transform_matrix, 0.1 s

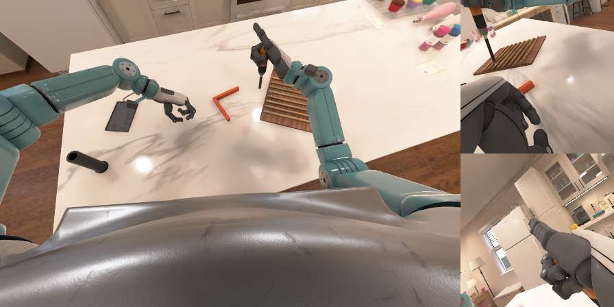R 558 -72 234, -9 99 -11, 94 12 32, 0, tips 67 94 79, 22 37 62, 5 35 56. L 484 145 50, -32 -14 -94, -24 97 -6, 2, tips 17 -34 106, 18 -60 108, 6 -44 74. Base. Head -4 68. Camera 136 -4 550, 37 -3 -93, -7 -100 0
right matrix: -0.333 0.939 -0.085 0.558 0.076 0.117 0.990 -0.072 0.940 0.324 -0.110 0.234; gripper: 0.000; thumb: 0.067 0.094 0.079; index: 0.022 0.037 0.062; middle: 0.005 0.035 0.056
left matrix: -0.916 -0.242 -0.319 0.484 -0.208 0.968 -0.138 0.145 0.342 -0.060 -0.938 0.050; gripper: 0.002; thumb: 0.017 -0.034 0.106; index: 0.018 -0.060 0.108; middle: 0.006 -0.044 0.074
base: 0.000 0.000 0.000
head: -0.068 1.186

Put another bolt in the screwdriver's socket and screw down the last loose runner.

right matrix: -0.248 0.968 0.027 0.599 0.039 -0.018 0.999 -0.107 0.968 0.249 -0.033 0.242; thumb: 0.063 0.096 0.079; index: 0.023 0.040 0.059; middle: 0.005 0.039 0.055
left gripper: 0.003; middle: 0.007 -0.043 0.074
